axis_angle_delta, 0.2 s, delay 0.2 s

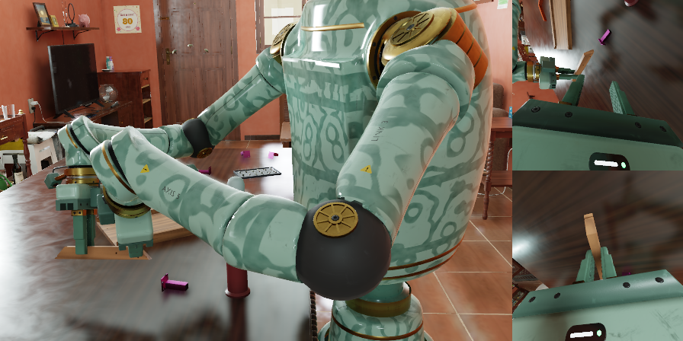R 539 -156 92, 7 30 -95, -49 -82 -29, 13. L 451 46 184, -1 -71 -70, 0 70 -71, 47. Base. Camera 467 834 483, -26 -93 -26, -96 27 -3

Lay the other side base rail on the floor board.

right position: -2.4 8.6 2.2; rotation: 0.67 -0.27 0.69 22.3; gripper: 0.0
left position: -0.9 -0.1 -1.1; rotation: 0.50 -0.86 0.09 0.5; gripper: 5.0
base: 0.0 0.0 0.0
